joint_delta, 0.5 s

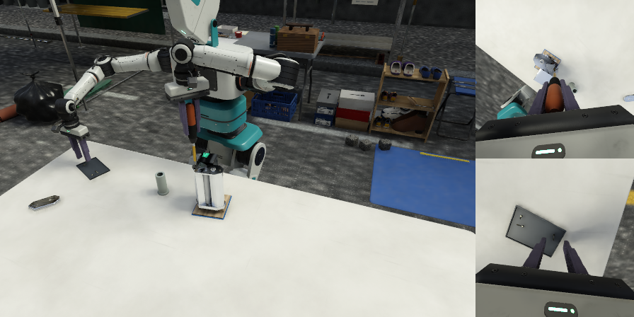R joints 78 65 -92 82 -93 76 11, 480 -442 41, 0 0 -100, 11 -99 0, 46. L joints 123 43 -94 101 -63 102 -58, 415 190 345, 1 0 -100, 88 -47 1, 29. Torso joints 338. Base. Camera 1114 838 887, -68 -45 -58, -54 84 -2

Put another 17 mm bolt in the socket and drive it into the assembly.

R500500500499500500500500 L494502499505495495496490 B500500500
